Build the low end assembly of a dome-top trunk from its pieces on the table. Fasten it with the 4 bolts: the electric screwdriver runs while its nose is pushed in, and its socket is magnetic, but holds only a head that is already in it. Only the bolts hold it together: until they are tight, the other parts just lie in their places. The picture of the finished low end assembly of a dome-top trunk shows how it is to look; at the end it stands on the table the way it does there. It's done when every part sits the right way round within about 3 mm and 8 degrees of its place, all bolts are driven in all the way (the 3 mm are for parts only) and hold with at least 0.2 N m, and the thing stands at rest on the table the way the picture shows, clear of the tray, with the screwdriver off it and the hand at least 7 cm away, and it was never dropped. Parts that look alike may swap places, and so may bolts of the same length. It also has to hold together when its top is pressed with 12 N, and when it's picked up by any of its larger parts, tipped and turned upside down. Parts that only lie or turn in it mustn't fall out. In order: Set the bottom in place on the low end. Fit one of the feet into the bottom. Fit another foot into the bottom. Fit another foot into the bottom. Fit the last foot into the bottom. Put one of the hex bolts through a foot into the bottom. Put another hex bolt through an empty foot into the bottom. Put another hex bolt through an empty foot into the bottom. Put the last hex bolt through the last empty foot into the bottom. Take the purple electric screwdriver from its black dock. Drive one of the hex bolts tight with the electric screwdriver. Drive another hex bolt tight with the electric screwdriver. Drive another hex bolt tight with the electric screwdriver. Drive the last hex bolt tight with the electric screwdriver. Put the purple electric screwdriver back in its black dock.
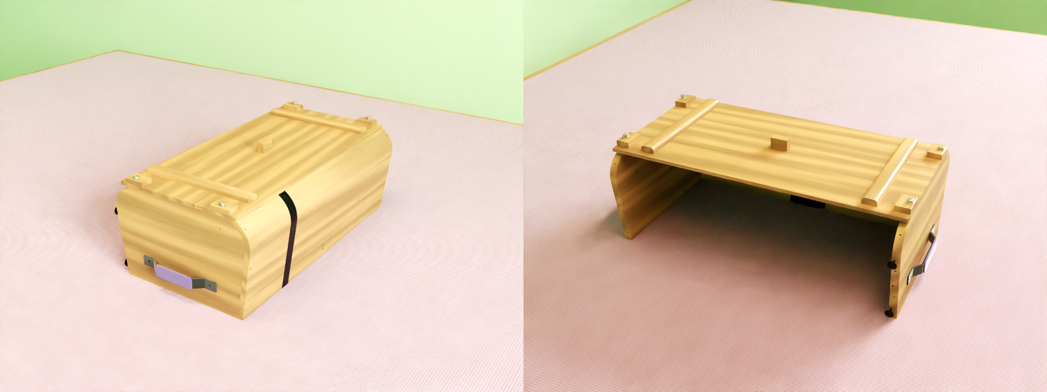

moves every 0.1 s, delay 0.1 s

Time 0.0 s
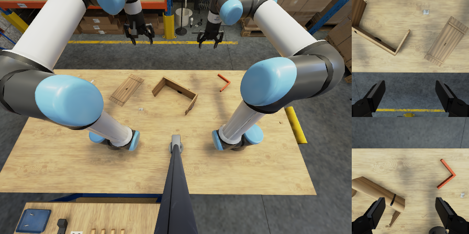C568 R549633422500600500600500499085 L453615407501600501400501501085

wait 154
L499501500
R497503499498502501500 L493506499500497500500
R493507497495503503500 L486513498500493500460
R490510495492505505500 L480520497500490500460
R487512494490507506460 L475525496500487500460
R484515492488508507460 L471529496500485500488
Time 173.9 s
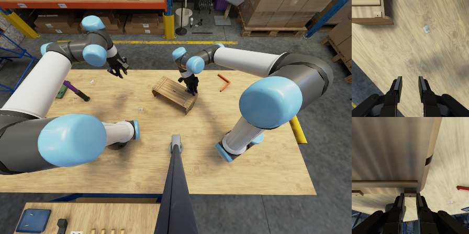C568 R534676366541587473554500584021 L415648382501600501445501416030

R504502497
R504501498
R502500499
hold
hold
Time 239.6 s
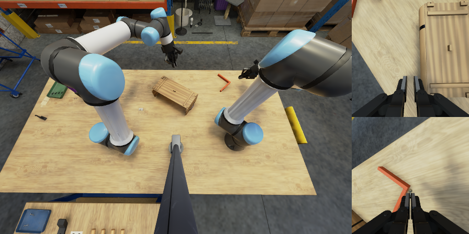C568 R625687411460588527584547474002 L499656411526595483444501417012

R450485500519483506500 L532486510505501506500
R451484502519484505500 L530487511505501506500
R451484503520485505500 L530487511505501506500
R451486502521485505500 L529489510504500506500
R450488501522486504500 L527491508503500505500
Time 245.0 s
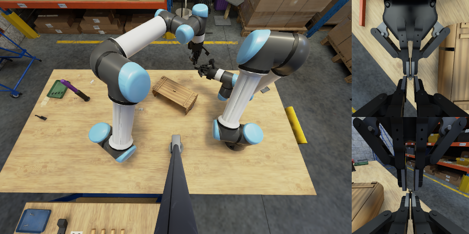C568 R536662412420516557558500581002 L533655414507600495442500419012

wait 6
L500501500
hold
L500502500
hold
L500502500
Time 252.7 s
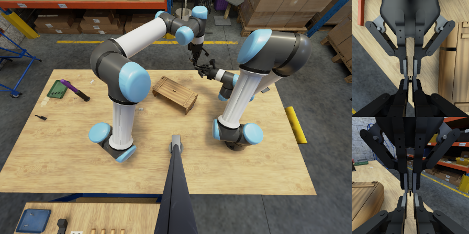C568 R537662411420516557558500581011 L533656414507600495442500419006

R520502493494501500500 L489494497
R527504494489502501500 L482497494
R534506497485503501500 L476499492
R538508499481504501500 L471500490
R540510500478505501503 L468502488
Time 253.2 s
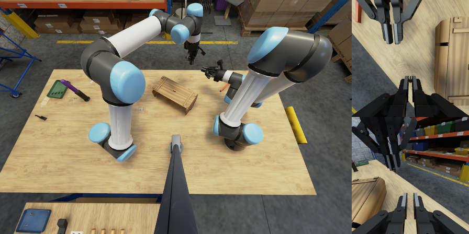C568 R551664408421523557560513579011 L525653412507600495442501419006

R543511500476506500500 L466504486
R544511499475508499500 L465506487
R546511499474510499496 L463506486
R550511500474511498500 L461506485
R550511500474511498500 L461505485
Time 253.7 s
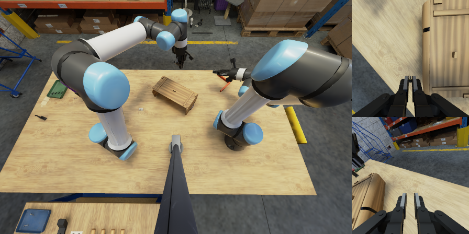C568 R574670408426543552567545558010 L506656405508600496442501419006

R549510500474513498500 L461504486
R549510502475514498500 L462503486
R548510504476514497500 L463502486
R548510503477515497500 L463502486
R547510501478517497500 L464503487
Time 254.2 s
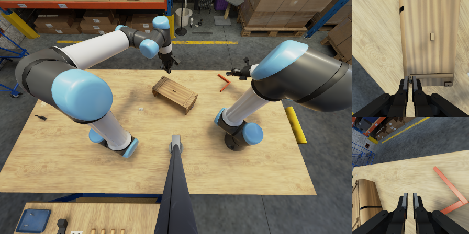C568 R601676408438565543576563516010 L485658397508600496442501419006

R549510501478518496500 L465504486
R550509502479518495500 L466504486
R551510502480519495500 L468504487
R550511501481519495500 L472505489
R551511501481520494500 L475505490
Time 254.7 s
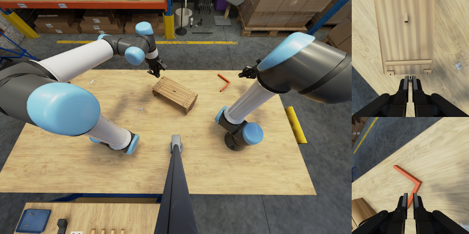C568 R627681409453582532576556467010 L466660390508600496442501419006

R551511501482521493500 L478505491
R550511501483521493500 L482507493
R550510500484522492500 L486510495
R551511500485522491500 L493511497
R552511501487522491500 L498511498
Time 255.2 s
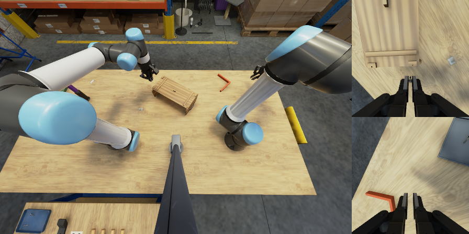C568 R654687408471594517559531426010 L455664386507600496442501419006

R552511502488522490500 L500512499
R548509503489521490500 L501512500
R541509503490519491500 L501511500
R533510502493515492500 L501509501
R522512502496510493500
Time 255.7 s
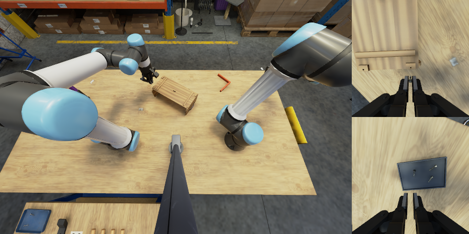C568 R679692408489599503528506404010 L455670385507600496442501419006

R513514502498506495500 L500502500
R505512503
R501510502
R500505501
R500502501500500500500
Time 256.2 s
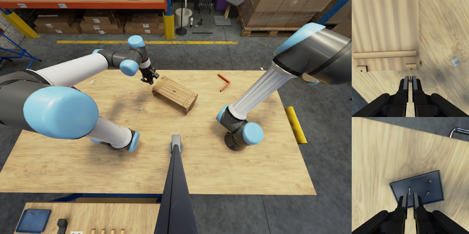C568 R685698409496600500519500402010 L455672385507600496442501419006

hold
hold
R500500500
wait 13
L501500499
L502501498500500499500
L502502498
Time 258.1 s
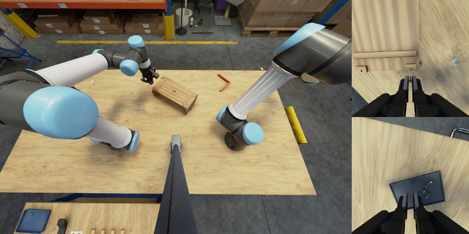C568 R685699409496600500519500402010 L455672385507600496442501419006

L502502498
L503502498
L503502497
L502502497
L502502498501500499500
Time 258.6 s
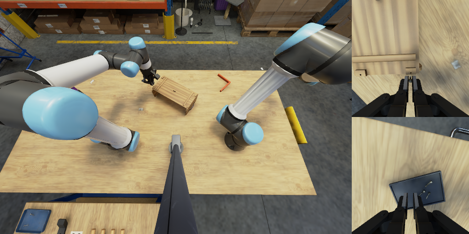C568 R685699409496600500519500402010 L456673384508600496442501419006

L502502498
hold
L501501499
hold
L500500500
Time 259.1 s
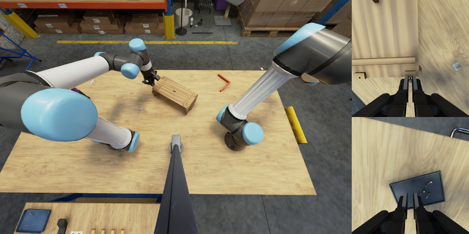C568 R685699409496600500519500402010 L457674383509600497442502419006

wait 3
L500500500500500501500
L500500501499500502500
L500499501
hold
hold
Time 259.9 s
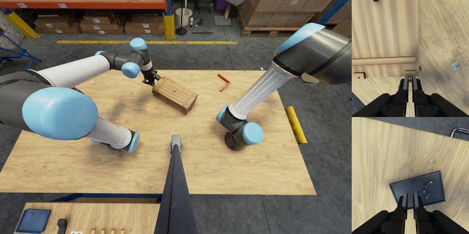C568 R685699409496600500519500402010 L457674383507600496442500419006

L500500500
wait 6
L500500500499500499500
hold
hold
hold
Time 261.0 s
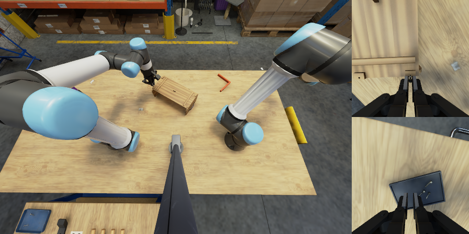C568 R685699409496600500519500402010 L457674383508600495442500419006

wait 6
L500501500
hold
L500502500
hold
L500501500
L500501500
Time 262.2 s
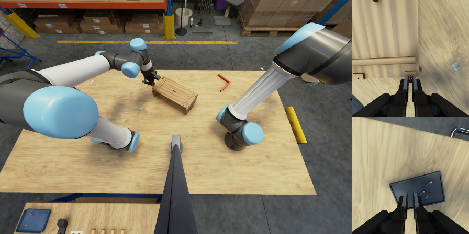C568 R685699409496600500519500402010 L457674383508600495442500419006

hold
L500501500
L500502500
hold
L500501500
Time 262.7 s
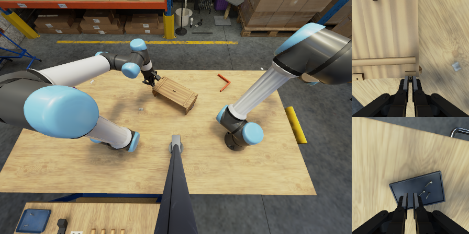C568 R685699409496600500519500402010 L457675383508600495442500419006

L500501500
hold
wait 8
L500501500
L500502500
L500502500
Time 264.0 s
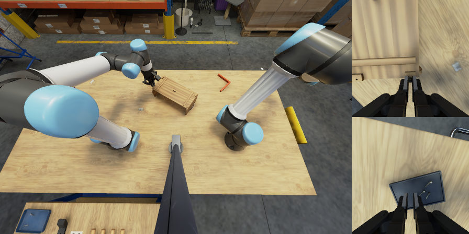C568 R685699409496600500519500402010 L457675383508600495442500419006

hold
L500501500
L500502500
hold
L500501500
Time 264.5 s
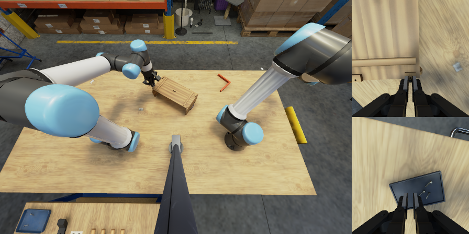C568 R685699409496600500519500402010 L457676383508600495442500419006

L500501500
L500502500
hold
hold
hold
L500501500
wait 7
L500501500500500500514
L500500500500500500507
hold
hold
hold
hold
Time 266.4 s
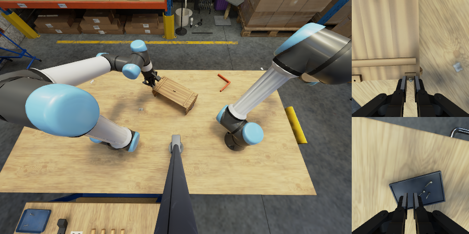C568 R685699409496600500519500402010 L457677383508600495442500419013

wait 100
R500500499500502500500 L500497500
R500500498500506500500 L500492500
R500500497500511500500 L500488500
R500500495500515500500 L500487500
R500500493500519500500 L500487500
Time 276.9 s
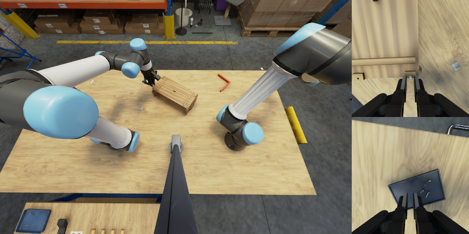C568 R685699408496600500510500400010 L457674383508600495442500419013

R501500491500522500500 L500489500
R501501491500522500500 L500493499
R501501492500521500500
R500501494500518500500
R500500495500514500500
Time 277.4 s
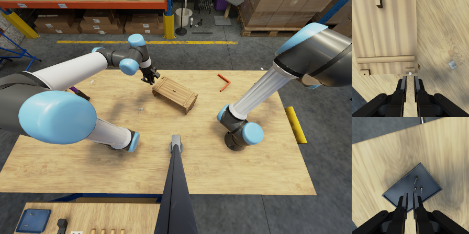C568 R686699404496600502471501404010 L457669383508600495442500419013

R500501496499510500500
R501501497499508500500
R501501498500505500500
R500500499
hold
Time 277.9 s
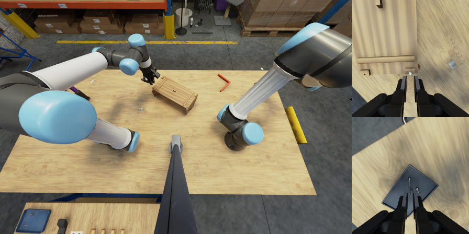C568 R686700402496600502454500411010 L457669383508600495442500419013

hold
hold
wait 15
R499502501
R497504501
R496504501
